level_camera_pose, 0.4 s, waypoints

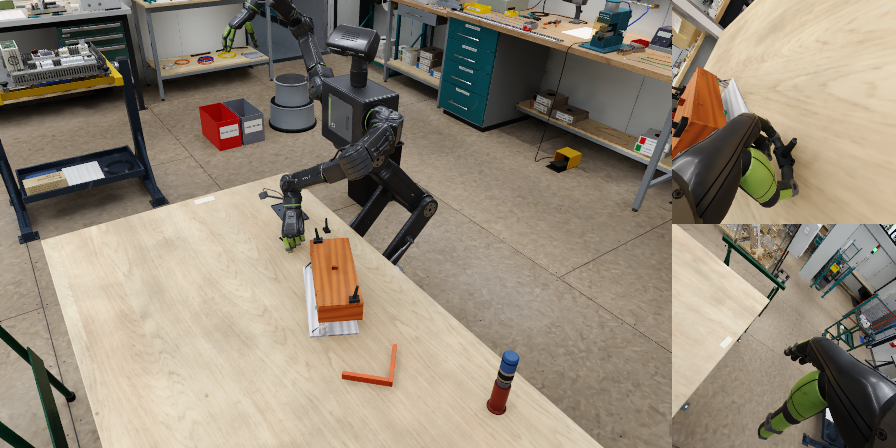R -353 582 2069, 0 100 0, -84 0 -54, 96, tips 15 -12 123, 21 106 124, 4 106 125, -13 107 122, -28 104 102. L -131 1094 1461, 13 99 5, 7 -6 100, 13, tips 17 -27 107, 17 -65 108, 7 -45 63, -10 -43 56, -22 -42 51. Base. Camera 1103, 1 56 83, 100 -2 0
R412646767500600500416500446096t500500500i500500500m500500500r500500500l500500500 L467774615513599505507494600013t500500500i500500500m500500500r500500500l500500500 B500500500

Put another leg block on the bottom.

R412645767 L466775615473596507509495599000t500495497i501507497m500500501r500500499
